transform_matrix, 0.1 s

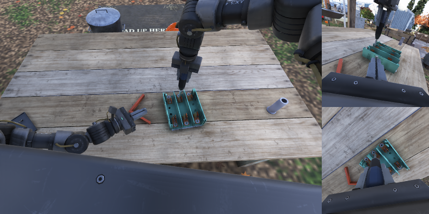R 571 -39 183, 0 0 -100, -21 -98 0, 33. L 421 125 102, 66 -73 -19, -74 -67 3, 3. Base. Head 7 60. Camera 115 9 695, 50 6 -87, 12 -99 0
right matrix: 0.978 -0.207 0.002 0.571 -0.207 -0.978 0.000 -0.039 0.002 0.000 -1.000 0.183; gripper: 0.033
left matrix: 0.146 -0.739 0.657 0.421 -0.121 -0.673 -0.730 0.125 0.982 0.027 -0.187 0.102; gripper: 0.003
base: 0.000 0.000 0.000
head: 0.122 1.049

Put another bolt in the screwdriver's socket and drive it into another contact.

right matrix: 0.978 -0.207 -0.001 0.571 -0.207 -0.978 0.002 -0.039 -0.002 -0.002 -1.000 0.178; gripper: 0.000
left matrix: 0.117 -0.743 0.658 0.436 -0.136 -0.669 -0.731 0.095 0.984 -0.003 -0.179 0.099; gripper: 0.000
